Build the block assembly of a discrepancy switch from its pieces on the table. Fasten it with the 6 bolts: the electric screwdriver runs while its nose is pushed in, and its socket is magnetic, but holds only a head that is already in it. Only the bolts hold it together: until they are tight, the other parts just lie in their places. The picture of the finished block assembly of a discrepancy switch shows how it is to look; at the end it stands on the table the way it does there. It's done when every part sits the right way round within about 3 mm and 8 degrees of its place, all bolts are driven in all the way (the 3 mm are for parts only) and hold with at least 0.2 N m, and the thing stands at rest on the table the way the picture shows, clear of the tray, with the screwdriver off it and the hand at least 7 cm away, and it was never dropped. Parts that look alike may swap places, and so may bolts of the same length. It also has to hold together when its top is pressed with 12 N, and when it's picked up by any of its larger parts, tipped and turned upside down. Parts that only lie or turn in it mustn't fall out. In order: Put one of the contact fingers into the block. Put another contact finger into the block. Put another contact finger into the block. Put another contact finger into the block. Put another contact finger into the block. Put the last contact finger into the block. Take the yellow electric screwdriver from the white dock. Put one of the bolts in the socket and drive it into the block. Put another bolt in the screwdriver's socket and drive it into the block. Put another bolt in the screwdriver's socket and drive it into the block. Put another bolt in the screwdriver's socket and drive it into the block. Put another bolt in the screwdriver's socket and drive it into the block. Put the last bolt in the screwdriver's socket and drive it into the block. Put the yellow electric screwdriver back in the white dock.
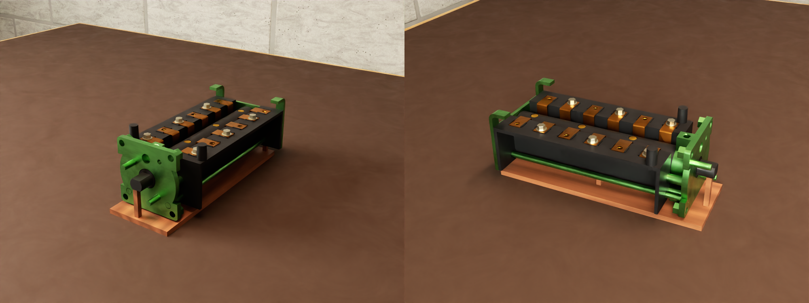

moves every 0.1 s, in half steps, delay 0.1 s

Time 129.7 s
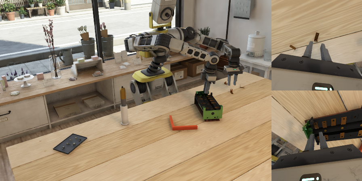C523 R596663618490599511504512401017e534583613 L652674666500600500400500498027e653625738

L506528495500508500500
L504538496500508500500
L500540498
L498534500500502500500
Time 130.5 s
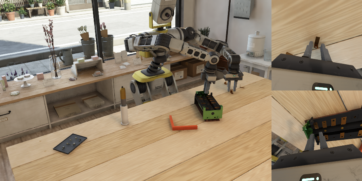C523 R596663618490599511504512401017e534583613 L652684666500600500400500503027e652629738

L500500500500500500473
hold
hold
hold
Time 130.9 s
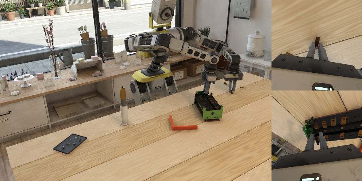C523 R596663618490599511504512401017e534583613 L652684666500600500400500503013e652629738

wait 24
L502488498
L502470498
L498446496500490502500
L487428495501472508500
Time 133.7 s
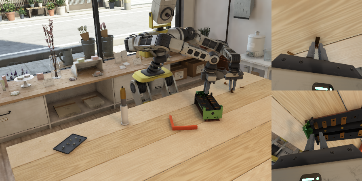C523 R596663618490599511504512401017e534583613 L652681666500600500400500503013e652628738

L471418491502456516500
L454416485504442520500e512480477
L442420482507434523500e517466474
L434426483509432523500e516464476
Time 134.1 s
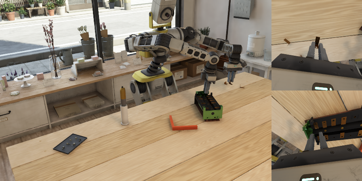C523 R596662618490599511504512401017e534583613 L646665664490600500404490472013e654625734

R493494507502500496500 L428434484513432525500e511472475
R482482518503498490500 L425442480515434525500e509482467
R467468532508496479505 L423448476517434524500
R453456545513496468500 L423452474521434524500e504496459
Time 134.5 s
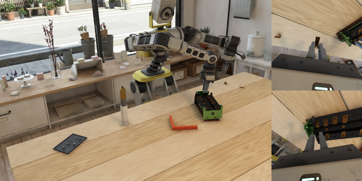C523 R594661620494599512505512401017e530580612 L631650660473596499433480429013e657618728

R443448548518494460500 L421454476525436524500
R443442548519492454500 L419458480527436525500e500494466
R445442546521492448500 L417464481529436525500
R445442546520492444500 L419470478531438525500
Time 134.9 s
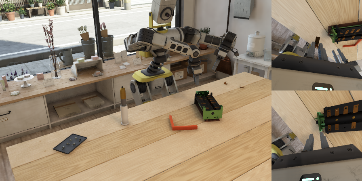C523 R583650630521595523514521403022e506572603 L614640655457590498478487403013e657618720

R455452545518492442500 L419482478533442525500
R473466547516492444500 L417496481533446525500
R499490544511496457500 L428514484528456519500
R526512535507498471500 L445532490517474512500
